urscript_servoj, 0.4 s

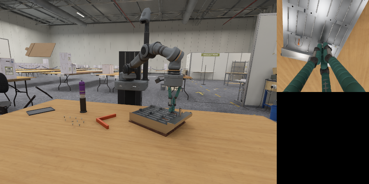R joints -27 -16 55 53 -24 85 -100, 553 408 851, -1 0 -100, -87 -49 0, 6. Torso joints 676. Base. Camera 1297 353 1086, -97 -18 -19, -19 98 2
servoj([-0.4790, -0.2782, 0.9661, 0.9318, -0.4250, 1.4773, -1.7524])
rq_move(243)
set_torso([0.676])
set_base([0.000, 0.000, 0.0000])

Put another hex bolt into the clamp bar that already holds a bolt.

servoj([-0.4628, -0.3019, 0.9445, 0.9847, -0.4148, 1.4260, -1.7231])
rq_move(255)
